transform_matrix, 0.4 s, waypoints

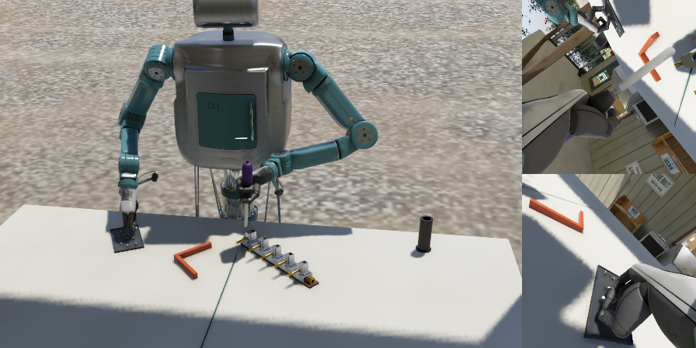R 319 -297 779, 4 2 -100, 99 11 4, 0, tips 19 40 105, 19 54 107, 7 45 63. L 395 116 961, 98 14 -16, -16 98 -13, 0, tips 36 -63 103, 20 -36 69, 6 -37 67. Base. Camera 2022 437 1841, -89 -15 -43, -16 99 -2
right matrix: -0.115 0.993 0.038 0.319 0.993 0.114 0.020 -0.297 0.016 0.040 -0.999 0.779; gripper: 0.000; thumb: 0.019 0.040 0.105; index: 0.019 0.054 0.107; middle: 0.007 0.045 0.063
left matrix: -0.136 -0.160 0.978 0.395 -0.148 0.979 0.140 0.116 -0.980 -0.125 -0.156 0.961; gripper: 0.000; thumb: 0.036 -0.063 0.103; index: 0.020 -0.036 0.069; middle: 0.006 -0.037 0.067
base: 0.000 0.000 0.000

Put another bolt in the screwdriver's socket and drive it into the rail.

right matrix: -0.083 0.997 -0.011 0.353 0.976 0.083 0.201 -0.237 0.201 0.006 -0.980 0.799; thumb: 0.019 0.044 0.103; index: 0.020 0.050 0.105
left matrix: -0.237 -0.385 0.892 0.428 -0.472 0.848 0.241 0.107 -0.849 -0.364 -0.382 0.938; thumb: 0.034 -0.066 0.102; index: 0.021 -0.044 0.057; middle: 0.006 -0.047 0.058
